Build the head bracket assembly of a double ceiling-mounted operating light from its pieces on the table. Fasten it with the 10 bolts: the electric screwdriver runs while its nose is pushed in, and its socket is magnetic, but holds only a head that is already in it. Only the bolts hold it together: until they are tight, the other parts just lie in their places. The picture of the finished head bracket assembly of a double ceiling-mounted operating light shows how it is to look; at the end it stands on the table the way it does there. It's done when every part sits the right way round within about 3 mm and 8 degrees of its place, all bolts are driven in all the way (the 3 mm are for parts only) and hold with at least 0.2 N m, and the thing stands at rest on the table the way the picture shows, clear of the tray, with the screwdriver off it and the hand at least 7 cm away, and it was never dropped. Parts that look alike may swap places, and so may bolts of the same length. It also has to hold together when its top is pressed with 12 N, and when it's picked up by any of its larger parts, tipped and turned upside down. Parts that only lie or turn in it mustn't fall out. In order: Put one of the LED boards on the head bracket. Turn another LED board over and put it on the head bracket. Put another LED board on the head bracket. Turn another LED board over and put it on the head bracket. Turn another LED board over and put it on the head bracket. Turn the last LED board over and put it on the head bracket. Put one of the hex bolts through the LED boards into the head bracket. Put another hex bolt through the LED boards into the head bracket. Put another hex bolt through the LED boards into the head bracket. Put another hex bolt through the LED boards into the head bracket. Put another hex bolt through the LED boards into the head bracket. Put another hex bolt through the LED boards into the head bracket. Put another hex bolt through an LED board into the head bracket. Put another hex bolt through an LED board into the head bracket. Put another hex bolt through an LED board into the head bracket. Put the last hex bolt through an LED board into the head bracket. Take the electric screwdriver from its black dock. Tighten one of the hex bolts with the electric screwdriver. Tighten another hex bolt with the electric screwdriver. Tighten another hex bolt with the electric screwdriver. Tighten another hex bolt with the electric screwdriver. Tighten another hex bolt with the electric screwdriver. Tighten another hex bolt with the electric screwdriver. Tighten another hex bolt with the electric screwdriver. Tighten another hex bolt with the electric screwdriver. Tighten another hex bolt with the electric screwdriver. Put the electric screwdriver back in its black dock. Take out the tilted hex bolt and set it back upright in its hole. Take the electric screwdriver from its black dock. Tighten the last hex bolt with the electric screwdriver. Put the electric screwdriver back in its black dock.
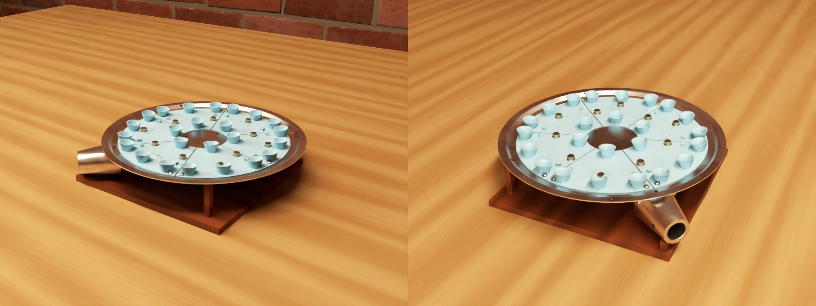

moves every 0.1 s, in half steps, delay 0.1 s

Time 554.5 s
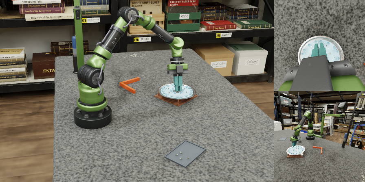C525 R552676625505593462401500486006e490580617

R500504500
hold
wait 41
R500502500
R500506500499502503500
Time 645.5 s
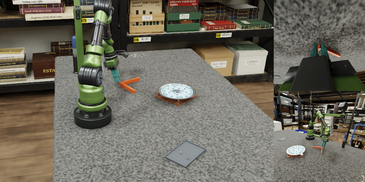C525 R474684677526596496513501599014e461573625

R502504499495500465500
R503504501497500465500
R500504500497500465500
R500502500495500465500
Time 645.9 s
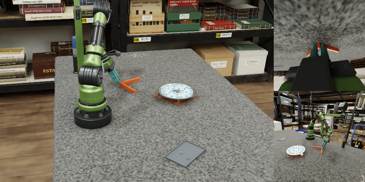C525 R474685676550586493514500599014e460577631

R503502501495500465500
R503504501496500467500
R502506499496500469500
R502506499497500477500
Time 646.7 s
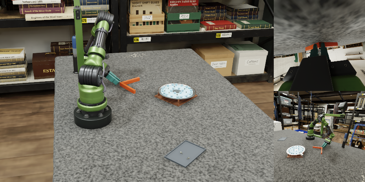C525 R475687677578562489514500599014e462592644

R504504499
hold
hold
hold
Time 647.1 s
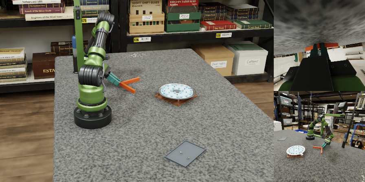C525 R476688676578561489514501599014e462592645

Re506502500
hold
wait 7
R498500501
hold
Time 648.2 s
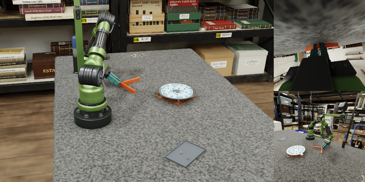C525 R476688676578562489514501599014e463592645

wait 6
R500500500500500500496
hold
R500500500500500500496
R500500500500500500497
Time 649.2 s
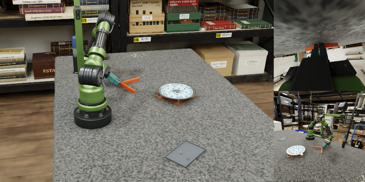C525 R476688676578561489514501599010e463593645

hold
hold
hold
hold
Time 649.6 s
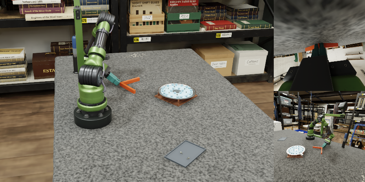C525 R476688676578561489514501599007e463593645

hold
R500500500500500500497
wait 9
R500498500
R500488500e511496496
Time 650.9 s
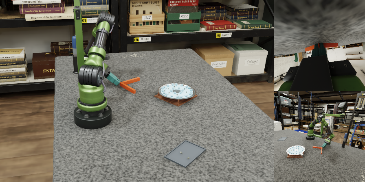C525 R476688676578561489514501599006e463593645

R502474499501502502500
R517458495503512507500
R532450489503522514500
R546450482507534523500
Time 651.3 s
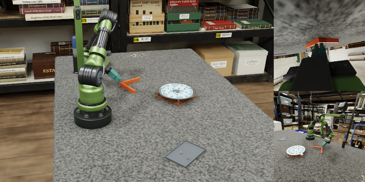C525 R479681676575565485520500598006e466589641

R555456476509544529500
R561468474512546530500
R562476471516546528500e560480440
R565480468517548526500
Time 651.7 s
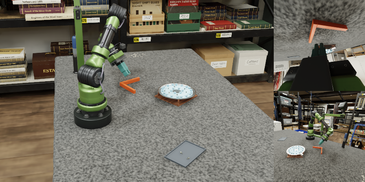C525 R491673670552580470549500587006e477581629

R566482465518548525500
R565486463522548523500
R565488463525548520500
R565490463526546518500
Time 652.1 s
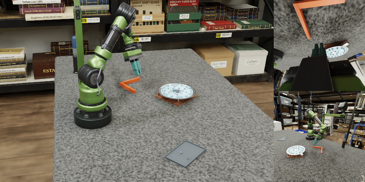C525 R505669663525592470577500563006e488577615

R566494461528546517500
R565494459529546514500
R564494455530546512500
R563494453531548507500
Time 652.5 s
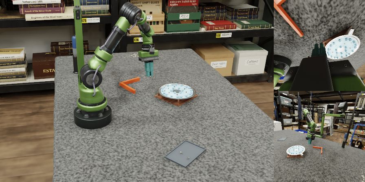C525 R519667654505599486595499533006e493574599

R562496450530548505500e502492428
R562498450531546503500
R560502450532546500500
R557506449533546497500
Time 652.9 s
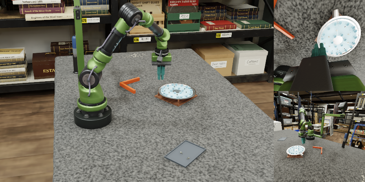C525 R532667643501600509600499497006e493572584

R554514446532546494500
R551526445529544491500
R543536451524538490500
R526538468515526494500
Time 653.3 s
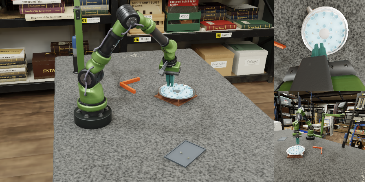C525 R544671632512595530593499464006e491571572

R512534487507512497500
R503520497
hold
hold
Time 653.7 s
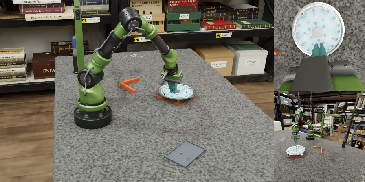C525 R546677629517593534590499456006e493573569

R500500500
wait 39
R500502500500502500500
R500508500500504500500
R500510500500506500500
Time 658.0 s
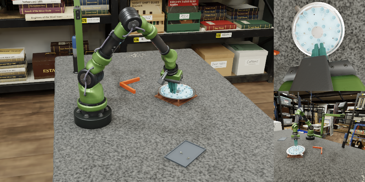C525 R547677629517593533589499455006e493573569

R500508500
R500506500502502499500
hold
hold
